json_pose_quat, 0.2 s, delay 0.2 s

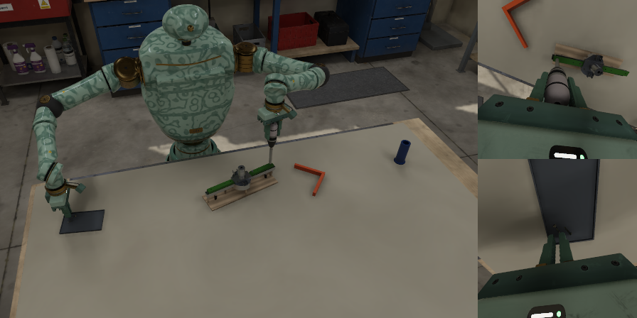R 452 -542 30, 0 0 -100, 100 -8 0, 9. L 447 246 230, 0 0 -100, 25 -97 0, 36. Base. Camera 1556 -194 1159, -72 20 -66, 27 96 0
{"right": {"position": [0.452, -0.542, 0.030], "rotation": [0.001, -0.734, -0.679, -0.001], "gripper": 0.009}, "left": {"position": [0.447, 0.246, 0.230], "rotation": [0.000, -0.992, -0.125, -0.002], "gripper": 0.036}, "base": [0.000, 0.000, 0.000]}

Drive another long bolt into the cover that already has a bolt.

{"right": {"gripper": 0.010}, "left": {"position": [0.447, 0.245, 0.229], "gripper": 0.026}}
